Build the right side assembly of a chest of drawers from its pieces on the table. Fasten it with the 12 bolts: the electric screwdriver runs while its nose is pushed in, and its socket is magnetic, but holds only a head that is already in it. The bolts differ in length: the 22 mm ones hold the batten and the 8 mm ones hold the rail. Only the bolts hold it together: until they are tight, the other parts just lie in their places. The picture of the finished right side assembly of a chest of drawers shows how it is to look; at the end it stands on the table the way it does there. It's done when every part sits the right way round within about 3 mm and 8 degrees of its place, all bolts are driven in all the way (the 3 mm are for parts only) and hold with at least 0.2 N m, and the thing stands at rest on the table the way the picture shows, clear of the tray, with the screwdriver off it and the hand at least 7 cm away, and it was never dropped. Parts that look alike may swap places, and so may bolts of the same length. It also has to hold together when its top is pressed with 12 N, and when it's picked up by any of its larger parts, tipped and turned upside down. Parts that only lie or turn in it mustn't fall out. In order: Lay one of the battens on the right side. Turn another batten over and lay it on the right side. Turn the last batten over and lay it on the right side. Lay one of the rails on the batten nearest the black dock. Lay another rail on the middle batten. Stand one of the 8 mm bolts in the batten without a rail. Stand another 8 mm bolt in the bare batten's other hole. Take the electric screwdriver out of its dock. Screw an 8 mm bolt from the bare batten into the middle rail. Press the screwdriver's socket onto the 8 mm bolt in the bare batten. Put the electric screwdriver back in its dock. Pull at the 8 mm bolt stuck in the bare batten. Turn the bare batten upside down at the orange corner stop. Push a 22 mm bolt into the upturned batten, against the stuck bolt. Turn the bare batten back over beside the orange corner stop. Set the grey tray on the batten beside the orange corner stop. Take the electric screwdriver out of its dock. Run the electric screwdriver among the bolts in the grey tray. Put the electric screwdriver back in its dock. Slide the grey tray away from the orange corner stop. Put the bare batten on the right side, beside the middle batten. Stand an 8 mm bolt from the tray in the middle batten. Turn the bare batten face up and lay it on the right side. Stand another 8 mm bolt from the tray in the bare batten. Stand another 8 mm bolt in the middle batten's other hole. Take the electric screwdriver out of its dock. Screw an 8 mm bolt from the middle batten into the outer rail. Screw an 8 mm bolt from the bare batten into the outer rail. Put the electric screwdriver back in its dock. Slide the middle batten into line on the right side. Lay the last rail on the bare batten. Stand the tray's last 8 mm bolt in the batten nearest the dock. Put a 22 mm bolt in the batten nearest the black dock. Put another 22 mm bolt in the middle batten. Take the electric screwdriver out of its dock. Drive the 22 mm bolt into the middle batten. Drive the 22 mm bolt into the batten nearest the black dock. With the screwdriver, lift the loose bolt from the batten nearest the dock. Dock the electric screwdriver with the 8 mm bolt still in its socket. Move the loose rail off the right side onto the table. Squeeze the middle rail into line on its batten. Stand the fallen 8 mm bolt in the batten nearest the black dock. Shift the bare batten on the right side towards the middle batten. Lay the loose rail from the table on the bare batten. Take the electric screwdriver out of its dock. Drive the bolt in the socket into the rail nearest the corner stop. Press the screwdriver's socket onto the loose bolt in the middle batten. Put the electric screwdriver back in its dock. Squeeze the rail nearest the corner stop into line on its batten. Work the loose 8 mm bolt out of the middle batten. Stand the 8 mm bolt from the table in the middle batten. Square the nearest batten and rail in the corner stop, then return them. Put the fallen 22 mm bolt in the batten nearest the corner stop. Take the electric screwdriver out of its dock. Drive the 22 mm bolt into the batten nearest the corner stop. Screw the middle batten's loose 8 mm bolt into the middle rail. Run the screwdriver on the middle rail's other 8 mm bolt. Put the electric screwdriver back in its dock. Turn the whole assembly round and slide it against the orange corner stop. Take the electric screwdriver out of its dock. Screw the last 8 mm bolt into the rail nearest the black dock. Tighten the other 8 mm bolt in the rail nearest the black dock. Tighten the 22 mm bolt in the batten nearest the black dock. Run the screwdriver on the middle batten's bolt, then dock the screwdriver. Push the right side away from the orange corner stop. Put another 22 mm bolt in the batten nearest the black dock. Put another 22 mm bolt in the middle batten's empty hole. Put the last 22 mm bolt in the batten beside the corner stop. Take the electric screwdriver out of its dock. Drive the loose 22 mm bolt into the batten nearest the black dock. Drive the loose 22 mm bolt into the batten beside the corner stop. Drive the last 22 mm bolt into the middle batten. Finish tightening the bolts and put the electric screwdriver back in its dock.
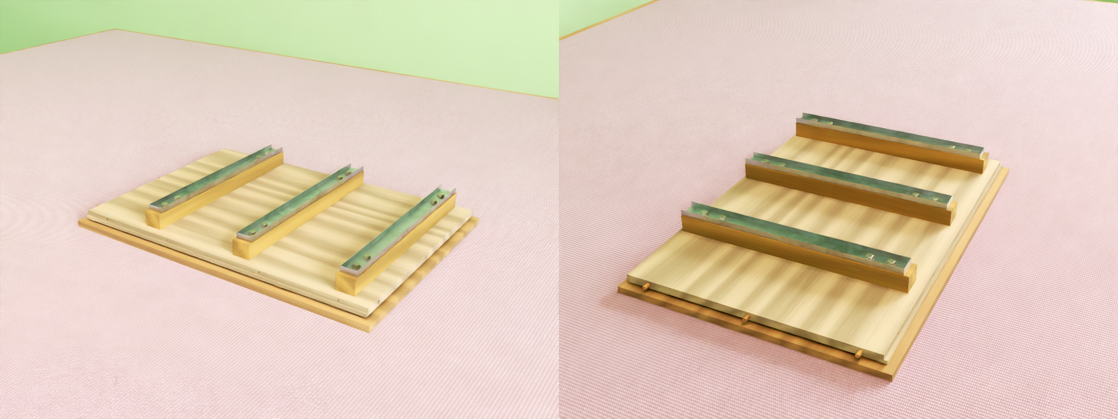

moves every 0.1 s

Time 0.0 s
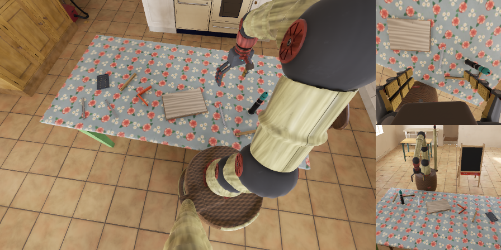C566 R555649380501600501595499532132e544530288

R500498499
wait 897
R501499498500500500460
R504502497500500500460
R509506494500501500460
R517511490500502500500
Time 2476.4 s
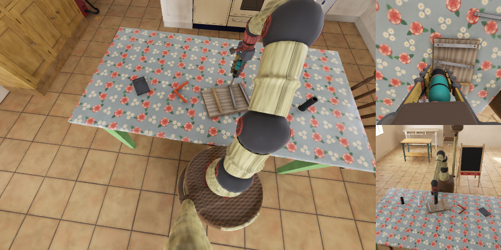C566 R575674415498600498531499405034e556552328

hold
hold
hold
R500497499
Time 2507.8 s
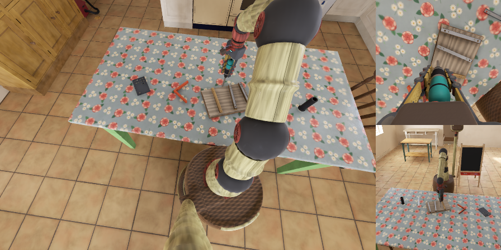C566 R562668411498600497552498414034e550547323

R541498505
R540497505
R540496505
R540496505501500499500
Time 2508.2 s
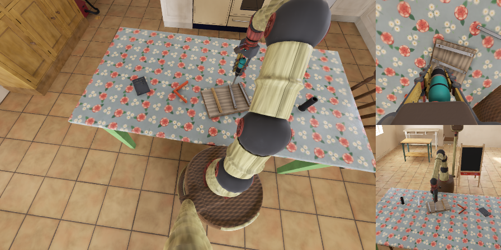C566 R577668414498600497552498414034e557550326

R538497505
R532500504
R525501503
R515502501
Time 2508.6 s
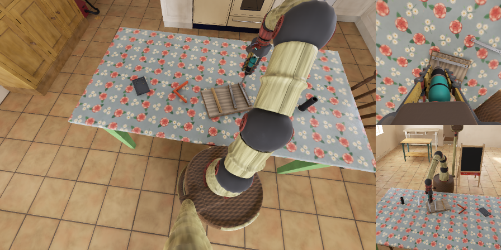C567 R593669416499600497552498414034e563553329

R507501499
R502501498
hold
hold
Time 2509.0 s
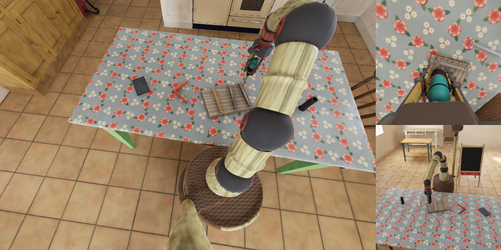C566 R595671416499600498552498414034e564554329

hold
hold
hold
hold
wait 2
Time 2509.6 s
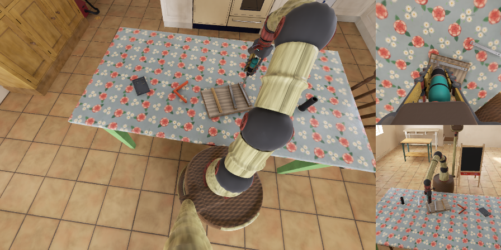C566 R595671417499600498552498414034e564554329

hold
hold
hold
hold
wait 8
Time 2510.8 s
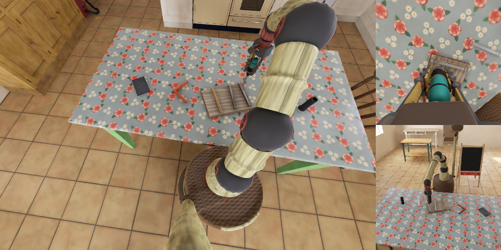C566 R595671417499600498552498414034e564554329

hold
hold
hold
hold
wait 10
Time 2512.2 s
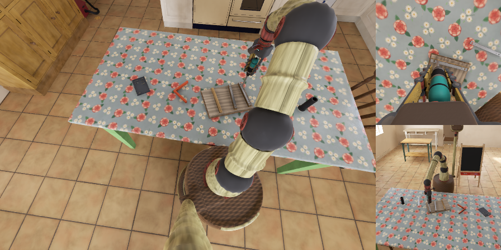C566 R595671417499600498552498414034e564554329

hold
hold
hold
hold
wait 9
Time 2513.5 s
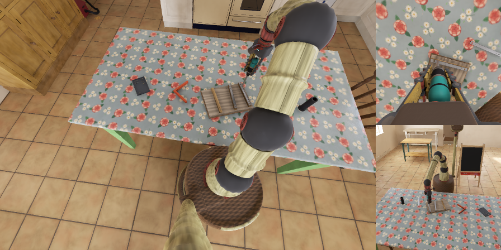C566 R595671417499600498552498414034e564554329

hold
hold
hold
hold
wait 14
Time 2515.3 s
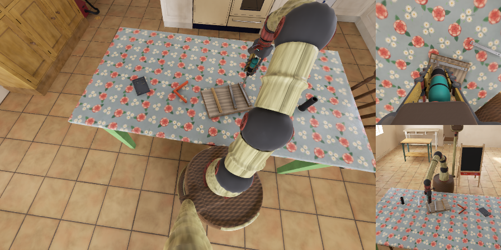C566 R595671417499600498552498414034e564554329

hold
R499497498
R498498498
R497499498
R496499497
R496499497
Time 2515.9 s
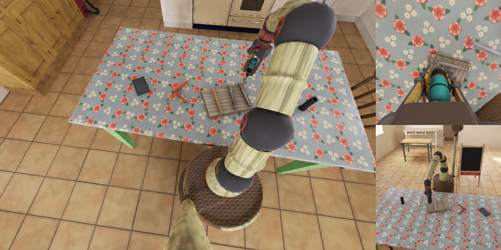C567 R594671416499600498552498414034e564554329

R497499498
R498500499
R499500499
R500500498
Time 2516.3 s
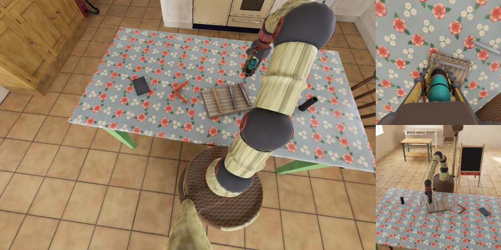C566 R594672416499600498552498414034e564554330

R500500498
R499500498
R499500499
hold
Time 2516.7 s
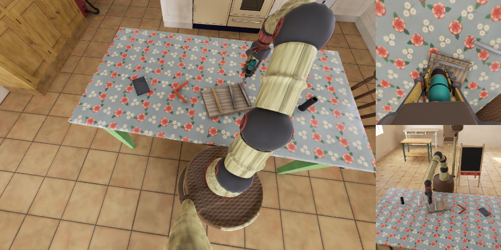C566 R594673416499600498552498414034e564555330

R499497499
hold
hold
hold
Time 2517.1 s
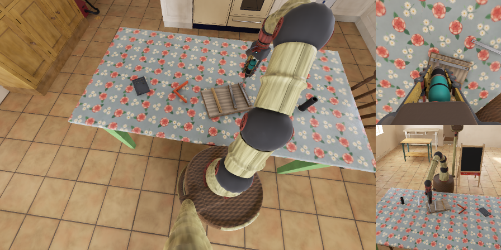C566 R594673416499600498552498414034e564555330

hold
hold
hold
hold
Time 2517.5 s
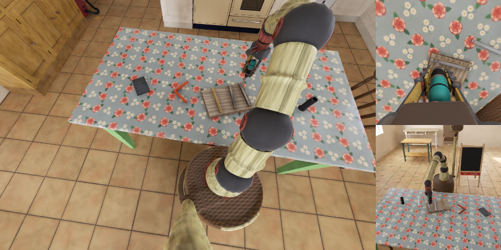C566 R594673416499600498552498414034e564554330

hold
hold
hold
hold
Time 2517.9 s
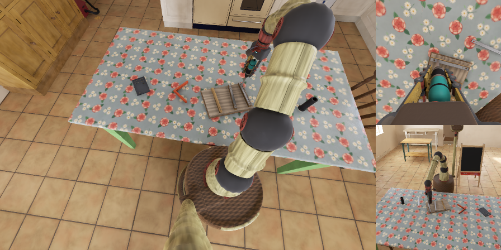C566 R594673416499600498552498414034e564554330

hold
hold
hold
hold
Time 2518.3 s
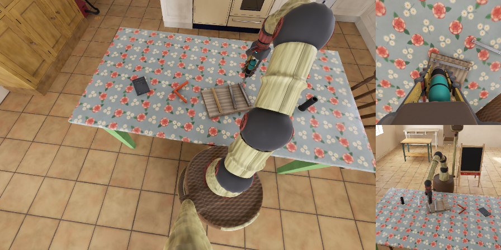C566 R594673416499600498552498414034e564554330

hold
hold
hold
hold
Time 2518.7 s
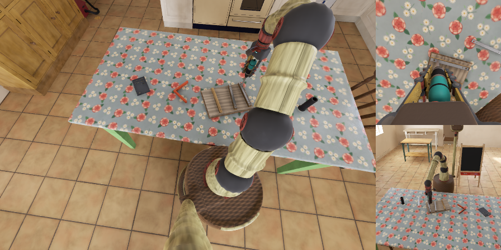C566 R594673416499600498552498414034e564554330

hold
hold
hold
hold
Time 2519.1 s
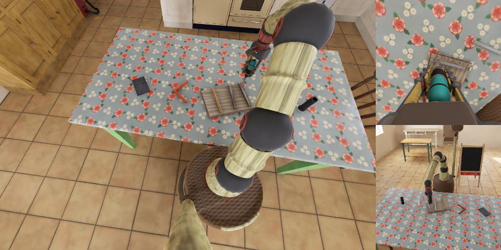C566 R594673416499600498552498414034e564554330

hold
hold
R500499498
R500501498
